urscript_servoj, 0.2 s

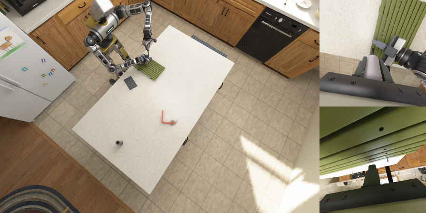R joints 43 9 -54 82 65 -52 148, 491 125 56, 19 80 -57, -97 24 0, 0. L joints 107 34 -100 96 103 -88 57, 455 130 197, 0 0 -100, -7 -100 0, 34. Torso joints 350. Base. Camera 1066 -690 1364, -13 27 -95, 85 53 4
servoj([0.7490, 0.1653, -0.9386, 1.4225, 1.1430, -0.9051, 2.5847]) # right
rq_move(255) # right
servoj([1.8596, 0.5932, -1.7524, 1.6840, 1.8048, -1.5272, 0.9909]) # left
rq_move(177) # left
set_torso([0.350])
set_base([0.000, 0.000, 0.0000])

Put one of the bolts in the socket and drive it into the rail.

servoj([1.8574, 0.6001, -1.7527, 1.7037, 1.8017, -1.5233, 1.0034]) # left
rq_move(200) # left
set_base([0.000, 0.000, 0.0003])
